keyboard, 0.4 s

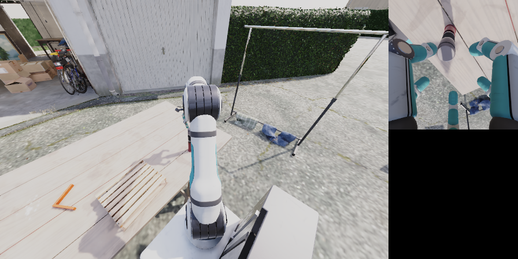R -11 560 707, 0 100 0, 66 0 75, 87, tips 0 -52 146, 49 -16 146, 31 42 146, -30 41 147, -49 -16 146. Base. Head -48 41. Camera 1592, 0 66 75, 100 0 0

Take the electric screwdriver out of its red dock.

> a16 f31 s13 x18 thumb 0 5 0 index -3 1 0 middle -3 -4 0 ring 2 -3 0 little 5 1 0
